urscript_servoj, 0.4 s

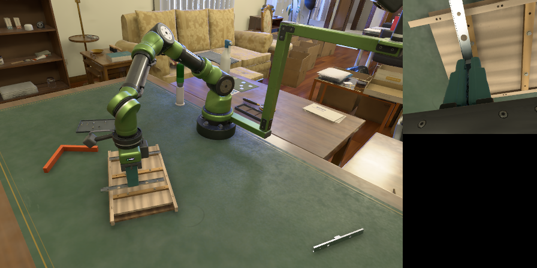R joints 15 52 54 80 -67 83 -136, 482 142 850, 0 0 -100, -43 -90 0, 7. Camera 721 629 1331, -60 -60 -53, -73 69 5
servoj([0.2698, 0.9064, 0.9497, 1.3920, -1.1711, 1.4513, -2.3678])
rq_move(237)

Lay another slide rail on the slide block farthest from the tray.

servoj([0.3075, 0.9207, 0.9758, 1.5039, -1.1943, 1.3650, -2.2644])
rq_move(255)
